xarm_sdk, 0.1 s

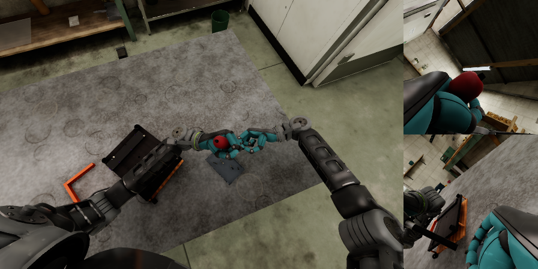R 433 -52 114, -93 31 -21, 35 90 -25, 0, tips 18 41 106, 19 53 107, 7 45 63, -10 43 56. L 338 -29 292, -55 -81 20, -76 39 -52, 0, tips 35 -62 103, 20 -36 70, 6 -35 70, -9 -31 64. Base. Camera 211 22 737, 33 14 -93, 40 -92 0
right.set_servo_cartesian([433.3, -51.7, 114.5, -129.6, -71.2, 109.8])
right.set_gripper_position(0)
right.move_thumb(17.6, 40.7, 105.6)
right.move_index(19.3, 53.2, 107.4)
right.move_middle(6.6, 45.1, 62.9)
right.move_ring(-9.8, 43.4, 56.0)
left.set_servo_cartesian([337.8, -29.2, 292.2, -68.7, -56.1, 128.0])
left.set_gripper_position(0)
left.move_thumb(35.2, -62.4, 103.1)
left.move_index(19.8, -36.0, 70.2)
left.move_middle(5.7, -34.9, 69.6)
left.move_ring(-9.1, -31.4, 63.8)
base.move(0.0, 0.0, 0.0)

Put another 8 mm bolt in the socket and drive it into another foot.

right.set_servo_cartesian([432.2, -51.4, 115.9, -120.1, -70.5, 106.5])
right.set_gripper_position(3)
right.move_thumb(18.6, 46.1, 102.1)
right.move_index(19.4, 48.5, 104.9)
right.move_middle(6.6, 45.1, 63.3)
right.move_ring(-9.8, 43.0, 56.5)
left.set_servo_cartesian([338.4, -28.8, 293.1, -69.4, -56.1, 128.7])
left.move_thumb(34.7, -63.8, 102.7)
left.move_index(21.6, -45.8, 55.6)
left.move_middle(6.0, -42.9, 58.6)
left.move_ring(-10.1, -41.5, 54.0)
base.move(-0.1, 0.0, 0.0)
